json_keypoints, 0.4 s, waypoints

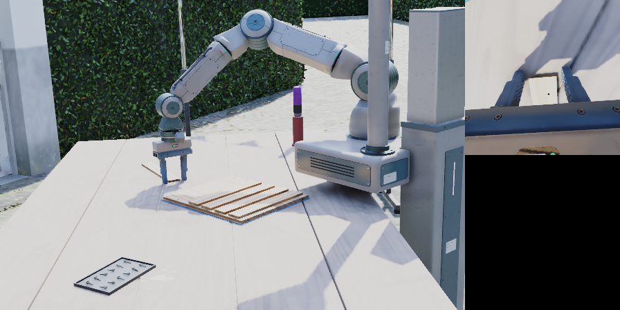R 478 428 12, 0 0 -100, 19 98 0, 52. Base. Camera -1156 1461 574, 77 -59 -25, -62 -78 -4
{"arm": {"points": [478.2, 427.7, 132.0, 471.3, 392.4, 12.0, 485.1, 463.0, 12.0]}, "base": [0.0, 0.0, 0.000]}

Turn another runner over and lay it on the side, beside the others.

{"arm": {"points": [537.2, 417.2, 136.6, 530.4, 381.5, 16.7, 544.1, 452.2, 16.5]}}
